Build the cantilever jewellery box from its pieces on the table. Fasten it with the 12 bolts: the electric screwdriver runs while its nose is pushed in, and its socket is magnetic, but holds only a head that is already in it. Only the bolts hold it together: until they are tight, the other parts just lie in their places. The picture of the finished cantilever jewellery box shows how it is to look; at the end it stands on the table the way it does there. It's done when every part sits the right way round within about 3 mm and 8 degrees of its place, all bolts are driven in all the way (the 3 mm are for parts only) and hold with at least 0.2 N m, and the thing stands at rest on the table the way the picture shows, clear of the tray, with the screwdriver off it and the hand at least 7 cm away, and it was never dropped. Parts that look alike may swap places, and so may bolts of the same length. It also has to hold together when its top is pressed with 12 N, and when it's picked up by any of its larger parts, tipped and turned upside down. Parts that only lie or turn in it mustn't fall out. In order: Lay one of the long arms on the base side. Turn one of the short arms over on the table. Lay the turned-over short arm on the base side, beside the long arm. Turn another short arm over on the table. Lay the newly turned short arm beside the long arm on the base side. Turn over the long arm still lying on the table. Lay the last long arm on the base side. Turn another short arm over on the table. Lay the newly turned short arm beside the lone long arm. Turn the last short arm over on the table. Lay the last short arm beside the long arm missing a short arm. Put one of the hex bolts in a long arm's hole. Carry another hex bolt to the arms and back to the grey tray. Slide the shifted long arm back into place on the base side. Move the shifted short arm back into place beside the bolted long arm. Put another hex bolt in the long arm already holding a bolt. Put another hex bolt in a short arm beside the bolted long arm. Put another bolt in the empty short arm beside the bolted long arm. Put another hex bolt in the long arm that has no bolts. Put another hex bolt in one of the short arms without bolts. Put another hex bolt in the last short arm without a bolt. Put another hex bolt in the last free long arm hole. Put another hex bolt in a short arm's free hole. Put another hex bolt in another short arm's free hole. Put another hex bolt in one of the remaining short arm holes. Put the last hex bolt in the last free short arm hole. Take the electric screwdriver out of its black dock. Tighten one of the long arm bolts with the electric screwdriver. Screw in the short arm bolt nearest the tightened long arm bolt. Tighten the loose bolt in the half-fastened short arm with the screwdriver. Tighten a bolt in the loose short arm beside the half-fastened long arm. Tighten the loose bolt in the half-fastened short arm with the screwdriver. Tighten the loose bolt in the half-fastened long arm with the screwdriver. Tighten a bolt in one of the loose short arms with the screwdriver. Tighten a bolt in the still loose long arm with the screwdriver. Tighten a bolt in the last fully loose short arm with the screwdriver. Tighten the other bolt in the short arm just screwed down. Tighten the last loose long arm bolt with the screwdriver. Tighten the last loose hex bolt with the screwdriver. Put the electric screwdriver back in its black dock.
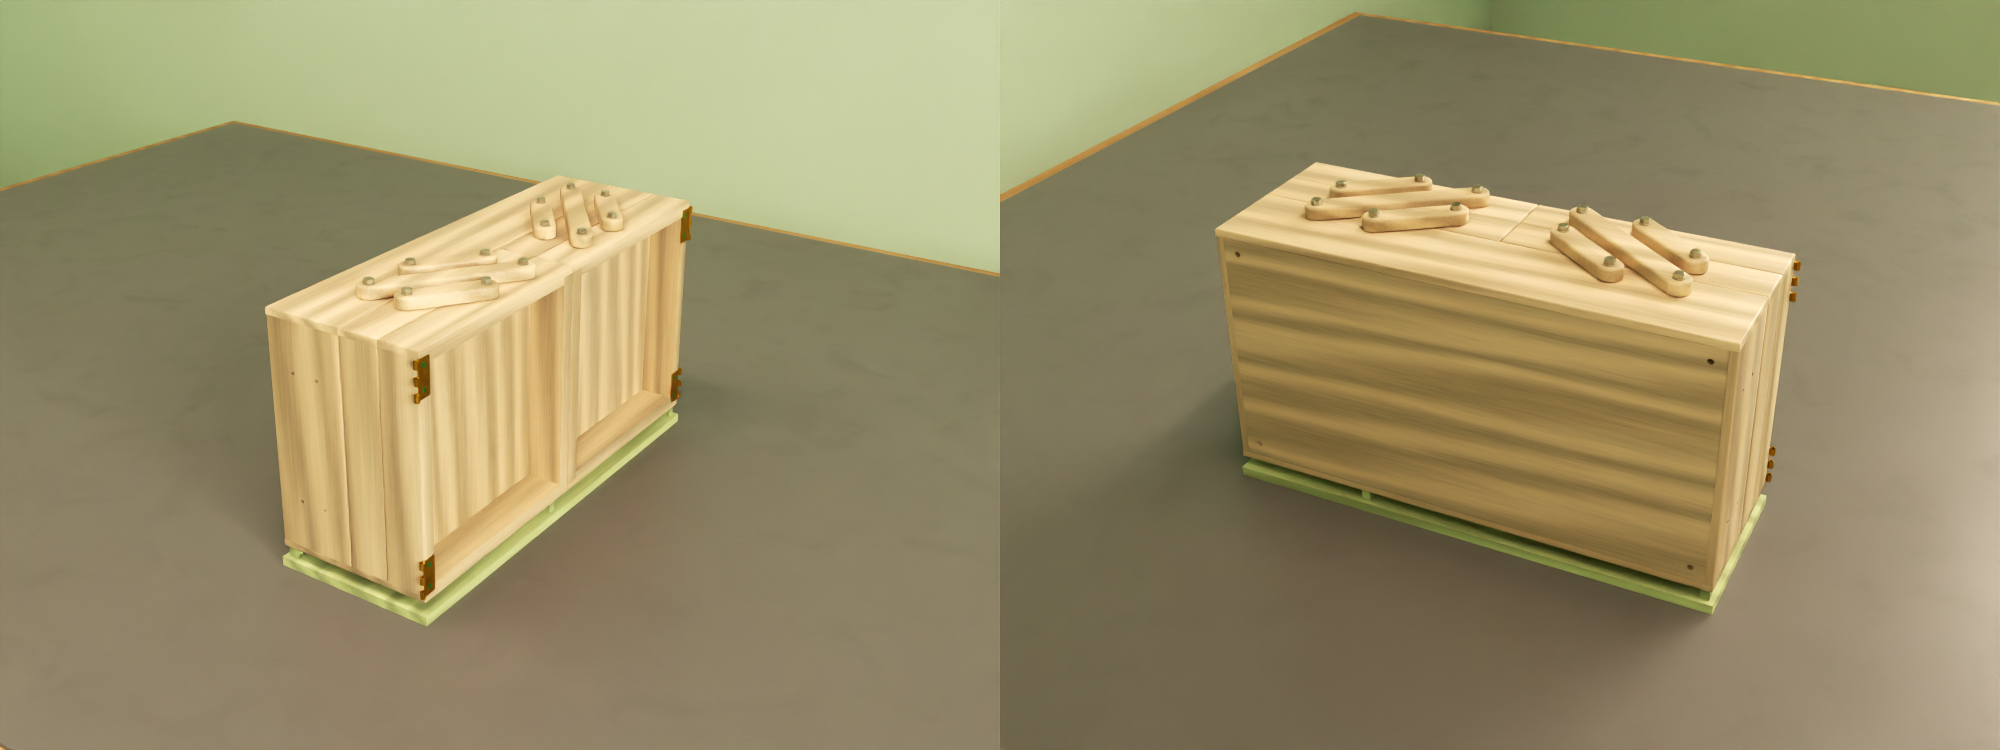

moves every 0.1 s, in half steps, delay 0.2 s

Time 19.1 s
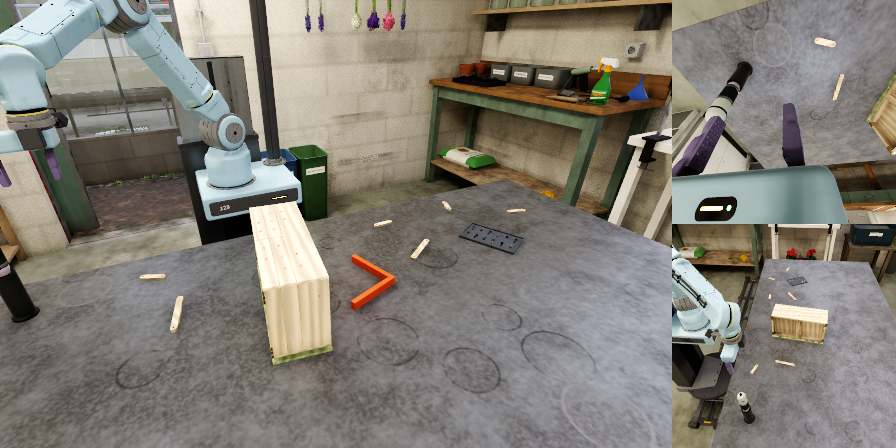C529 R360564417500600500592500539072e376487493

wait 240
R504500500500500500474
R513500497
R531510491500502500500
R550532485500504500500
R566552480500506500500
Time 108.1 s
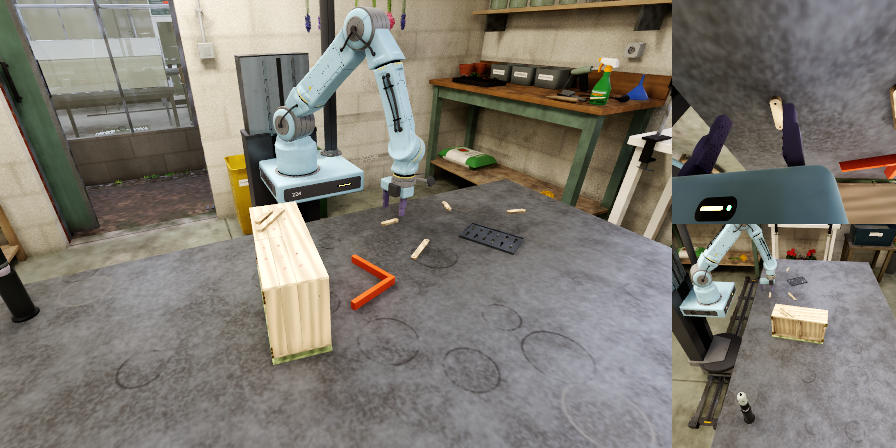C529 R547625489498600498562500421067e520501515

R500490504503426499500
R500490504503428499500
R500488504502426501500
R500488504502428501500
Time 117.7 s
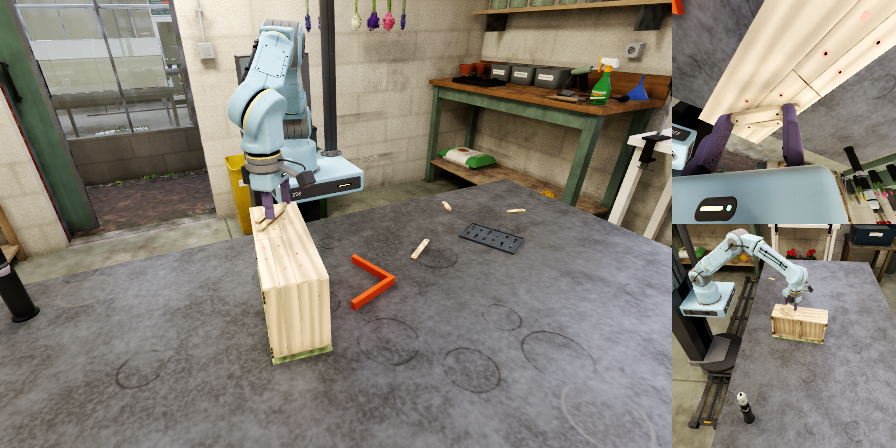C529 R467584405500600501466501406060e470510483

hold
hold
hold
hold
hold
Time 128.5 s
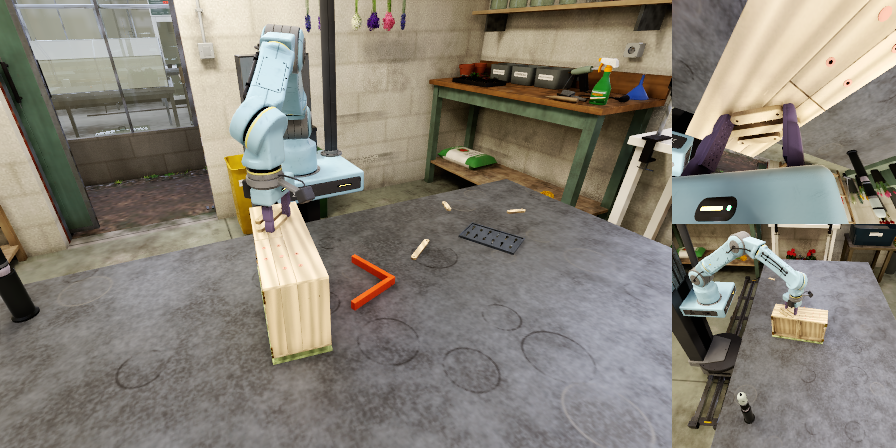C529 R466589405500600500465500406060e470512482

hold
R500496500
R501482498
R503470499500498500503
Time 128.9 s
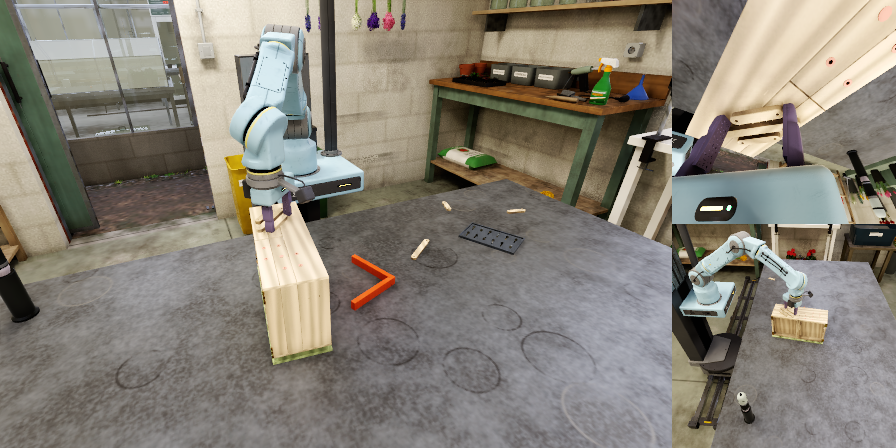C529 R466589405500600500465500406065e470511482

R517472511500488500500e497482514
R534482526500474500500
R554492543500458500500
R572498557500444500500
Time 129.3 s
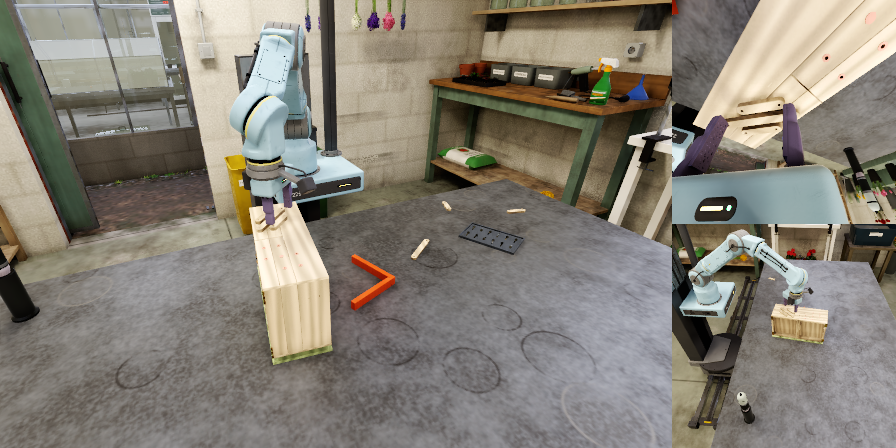C529 R470584407500600500474500403068e470508485

R578502563500438500500
R583502563500434500500
R583500561500434500500
R588500561502434501500
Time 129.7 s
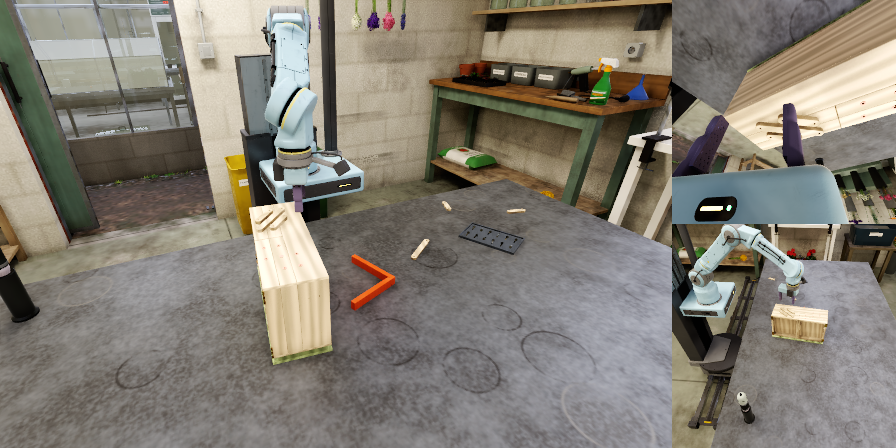C529 R486584420500600499519499402068e475499494

R586500560502434501500
R583504561502434501500
R581502562500436500500
R584500563501434498500e512484520
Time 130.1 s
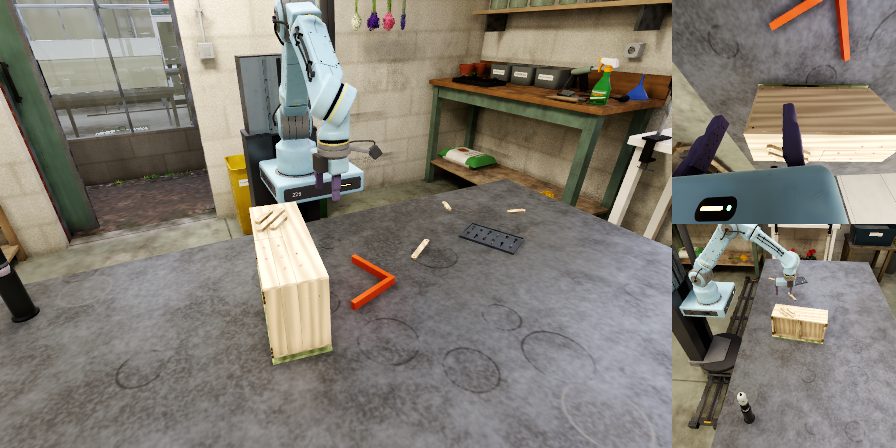C529 R503584432500600500559500420068e479494500

R583498563501436498500
R583500565500434500500
R586502564500434500500
R586502564500436500500
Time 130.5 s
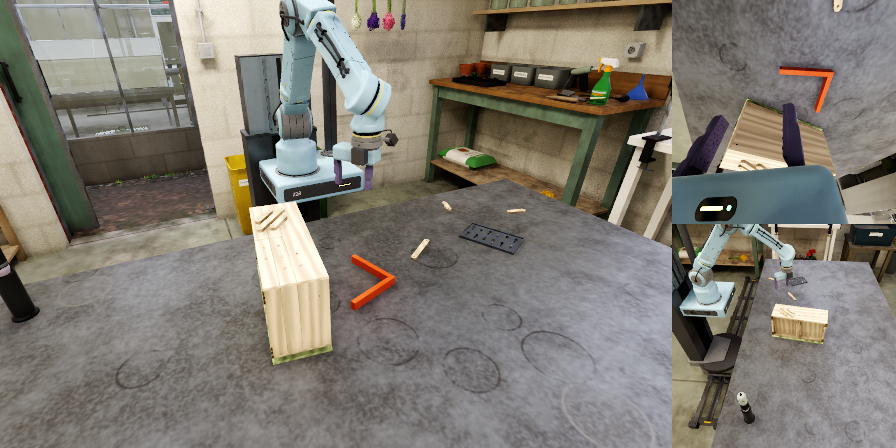C529 R521584445500600500591500458068e483491505

R583502563500436500500
R579498561500438500500
R569498553500446500500
R559500546500454500500
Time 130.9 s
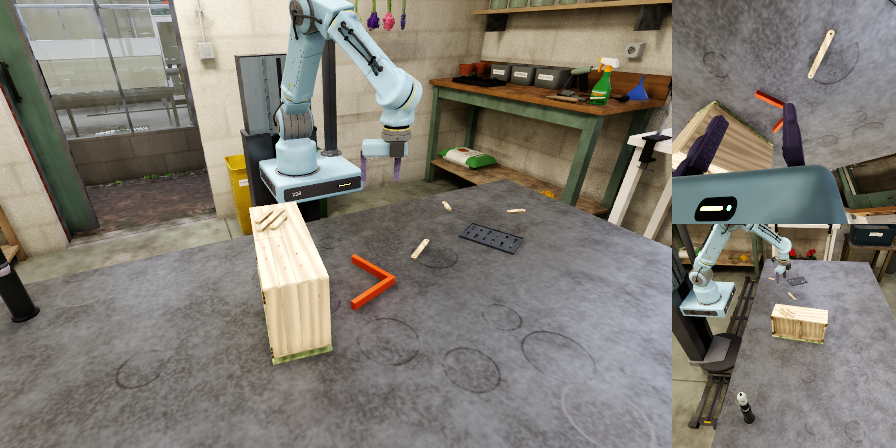C529 R541584461500600499599500511068e489490508

R560502544502454501500
R569504549500446500500e527514496
R579508556500440500500
R582512560500438500500
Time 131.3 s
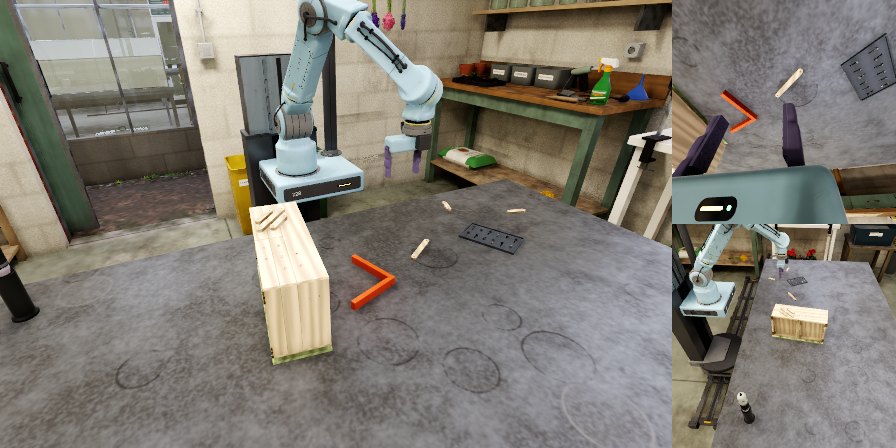C529 R553584470500600500591500542068e495492508

R584518563500436500500
R583520563501434498500
R583522561500436500500
R583524561500438500500
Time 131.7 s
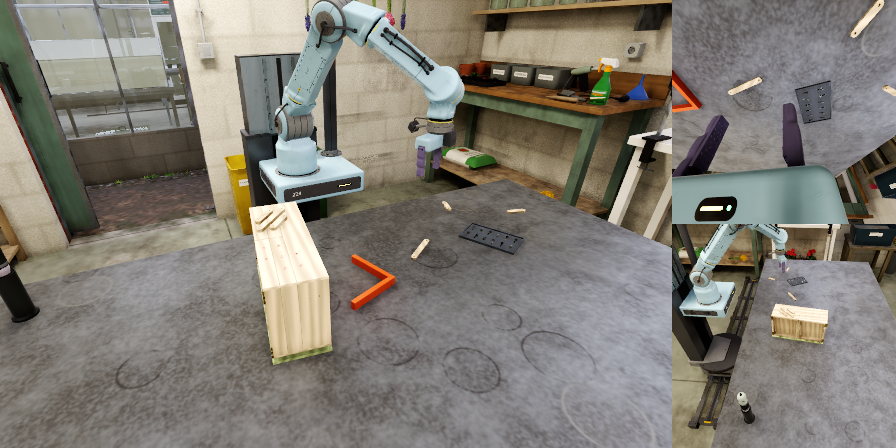C529 R573588485500600500555500583068e505497508

R583526563500436500500
R580528563500436500500
R582528564500438500500e562550502
R583530563501438498500
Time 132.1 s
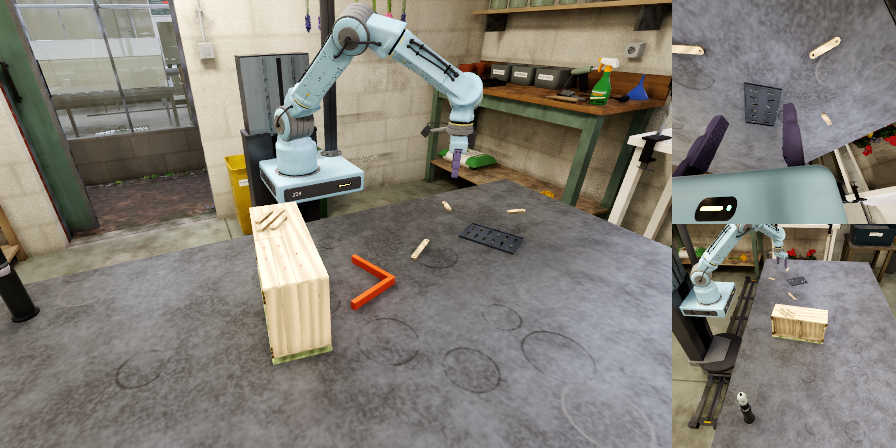C529 R591594498500600500510500599068e519506508

R581530557501436498500
R580532559500436500500
R582534560500438500500
R579536556501440498500
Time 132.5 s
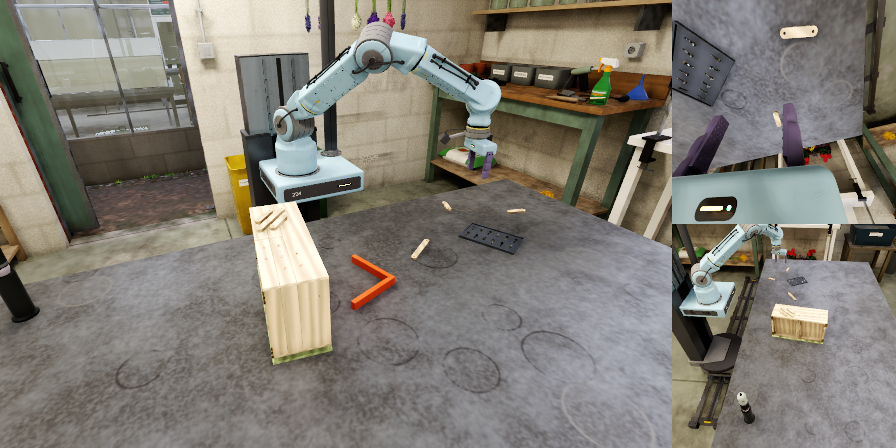C529 R606599510500600500469500595068e533518511

R574534554499442497500
R565530549498450499500
R545524534500464500500
R528520521500478500500
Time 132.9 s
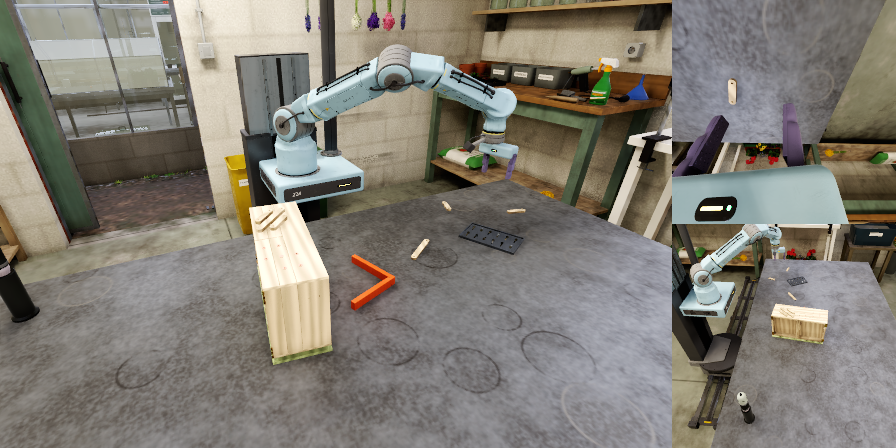C529 R623607522500600500431500572068e546531520

R513514509
R504510505501498498500
R500506500
R498502499500500500500
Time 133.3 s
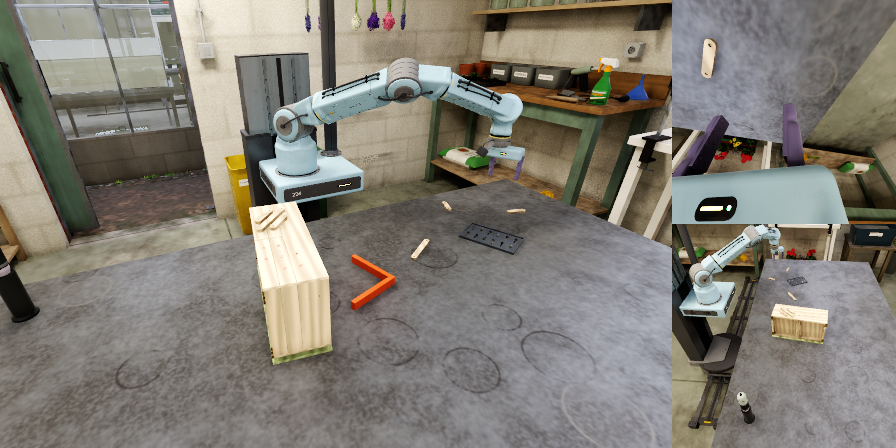C529 R628610526500600500421500562068e550536522

hold
hold
hold
hold
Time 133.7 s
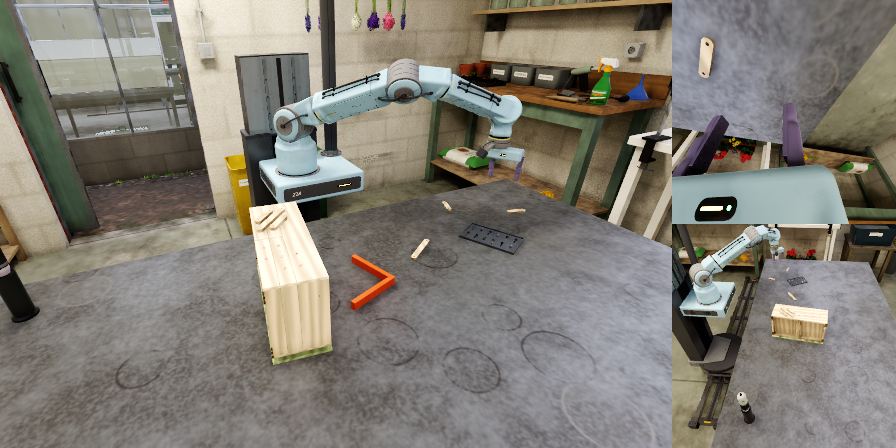C529 R628611526500600500421500562068e550536522

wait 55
B500506500
B500519500
R504502502 B500534500
B500546500
B500551500
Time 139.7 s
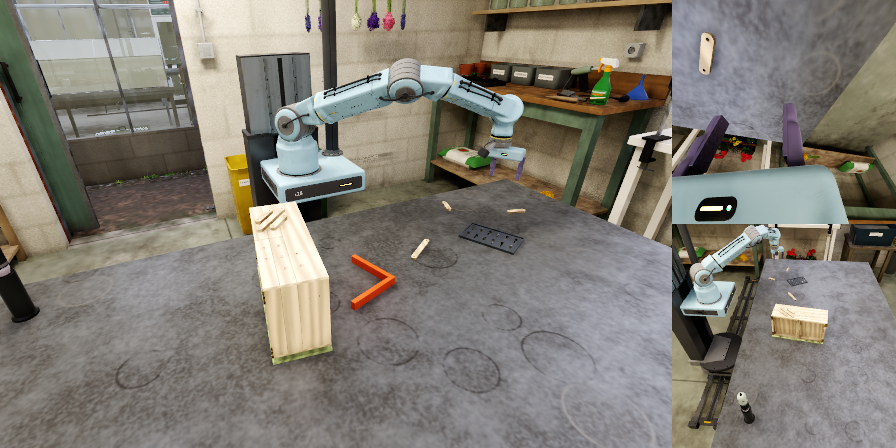C529 R632611528500600500421500562068e557536525

B500547500
B500538500
B500524500
hold
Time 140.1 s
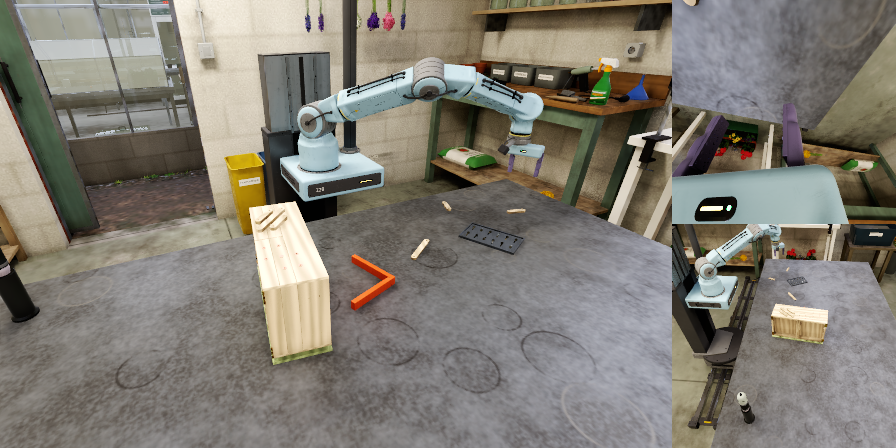C529 R652611537500600500421500562068e575536533

hold
hold
hold
hold
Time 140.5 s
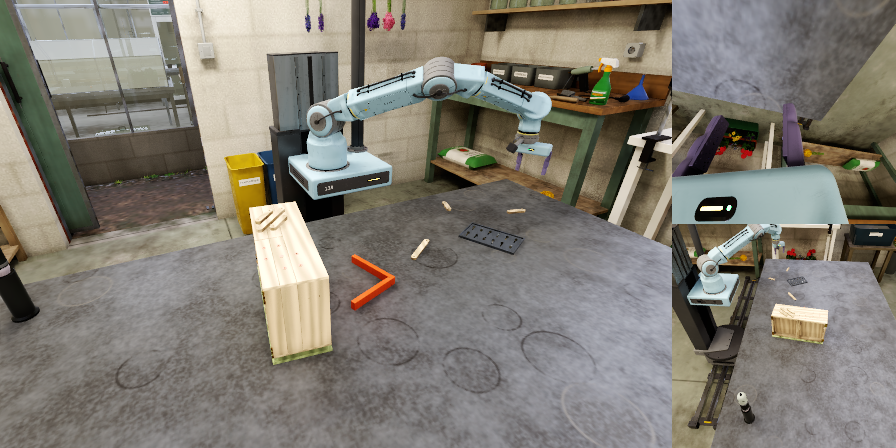C529 R655611538500600500421500562068e577536534

hold
hold
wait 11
R498500508500494500500
R495498522500484500500
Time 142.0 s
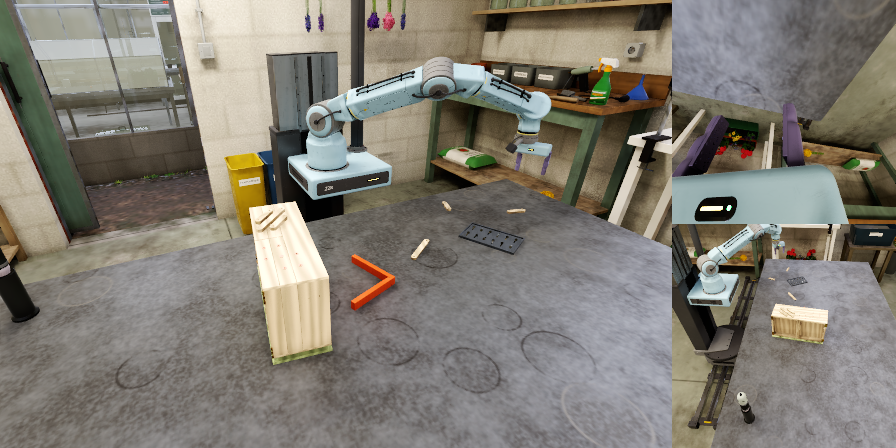C529 R655611538500600500421500562068e577536534

R489496544500468500500
R484494566500450500500
R479494584500438500500
R478496595500432500500
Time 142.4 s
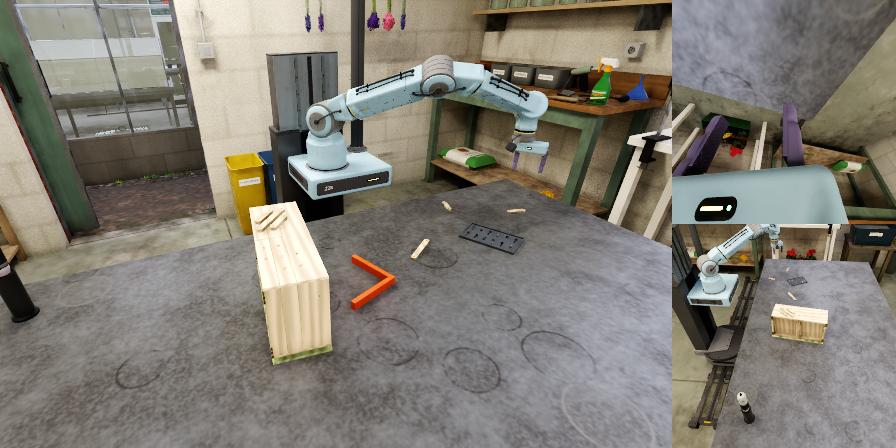C529 R653610547500600500409500542068e577533536

R477496594500432500500
R479496588500438500500
R482498570500450500500e503494515
R490502546500466500500
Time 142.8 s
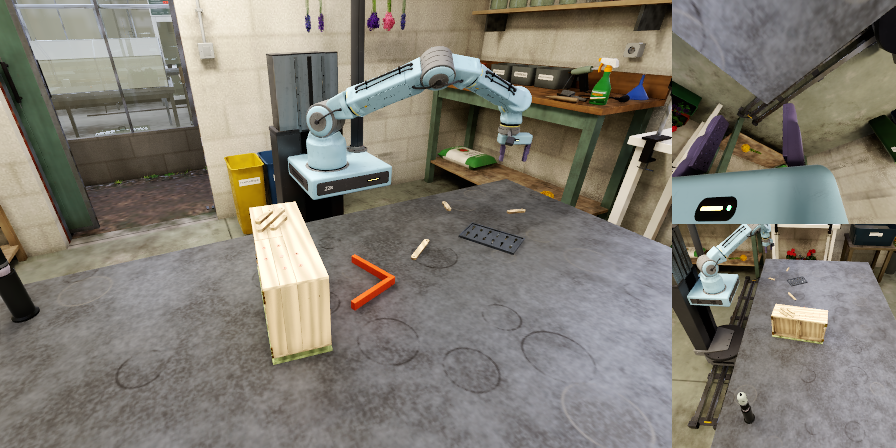C529 R649610565500600500400500499068e577528541

R495508522502482501500
R497510510
R497510501
R499504497500500500500
